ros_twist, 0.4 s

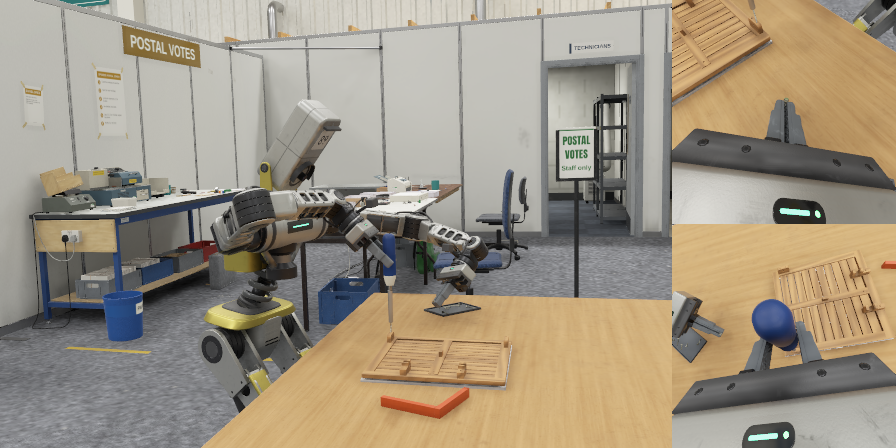R 433 -56 223, 67 22 -71, 32 -95 0, 33. L 452 175 69, -24 -74 -63, -85 47 -23, 2. Base. Camera 1326 -1593 529, -56 82 -12, 83 56 -4

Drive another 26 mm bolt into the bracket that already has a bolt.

right_twist: {linear: {x: 0.000, y: 0.000, z: 0.000}, angular: {x: 0.00, y: 0.00, z: 0.00}}
right_gripper: {position: 0.024}
left_twist: {linear: {x: 0.032, y: -0.110, z: 0.014}, angular: {x: -0.52, y: 0.35, z: 0.35}}
left_gripper: {position: 0.005}
cmd_vel: {linear: {x: 0.000, y: 0.000}, angular: {z: 0.000}}
